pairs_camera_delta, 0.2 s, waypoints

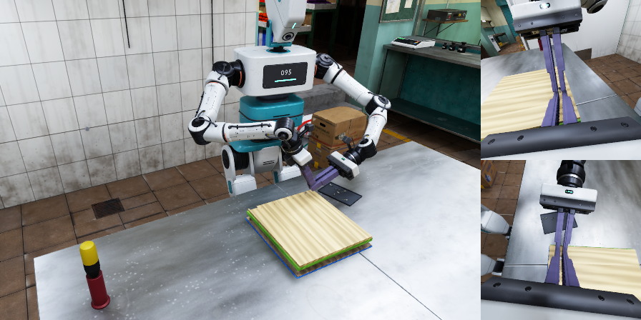R 257 75 1303, 44 68 58, 38 45 -81, 6. L 268 96 1320, -83 54 -12, -40 -43 81, 8. Base. Camera 1555, 2 -88 -47

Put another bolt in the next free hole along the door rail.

R: position x=+1 y=-14 z=-7 rotation rx=-0.3 ry=+0.6 rz=+0.4 grip=-1 | L: position x=+13 y=-8 z=+2 grip=+1 | base forward=+0 left=+0 turn_left=+0.0
